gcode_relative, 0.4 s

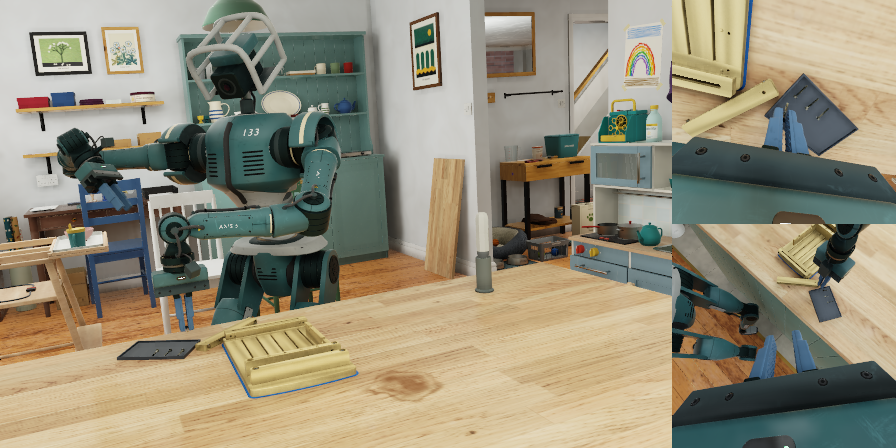R 375 -172 294, 0 64 -77, 97 17 15, 24. L 524 98 55, 0 1 -100, 69 -72 -1, 6. Base. Camera 1508 897 447, -90 -40 -16, -39 92 -8

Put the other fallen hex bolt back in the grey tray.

T2 G91 G1 X32.3 Y-54.3 Z-12.7 A-0.1 B0.2 C-21.6 S0.0
